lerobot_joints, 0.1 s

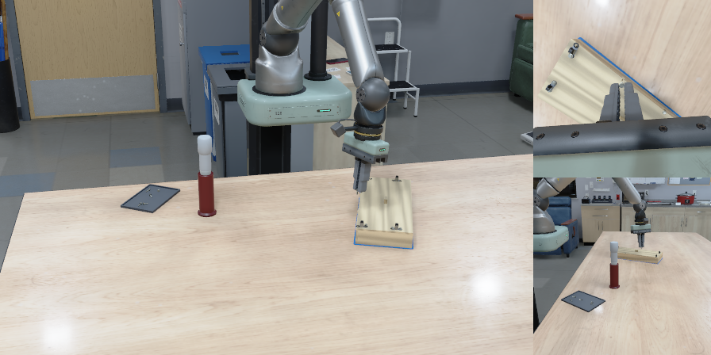R joints -11 47 -1 96 -11 36 87, 596 83 103, 7 -11 -99, -92 -39 -2, 6. Torso joints 564. Base. Camera 2040 -420 771, -90 17 -39, 19 98 0
{"j1.pos": -11.5, "j2.pos": 46.7, "j3.pos": -0.6, "j4.pos": 95.7, "j5.pos": -10.7, "j6.pos": 35.6, "j7.pos": 87.2, "grip.pos": 5, "t1.pos": 563.6, "forward.pos": 0.0, "left.pos": 0.0, "turn_left.pos": 0.0}

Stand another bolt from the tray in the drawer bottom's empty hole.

{"j1.pos": -11.5, "j2.pos": 46.9, "j3.pos": -0.6, "j4.pos": 95.7, "j5.pos": -10.7, "j6.pos": 35.3, "j7.pos": 87.3, "grip.pos": 0, "t1.pos": 563.6, "forward.pos": 0.0, "left.pos": 0.0, "turn_left.pos": 0.0}
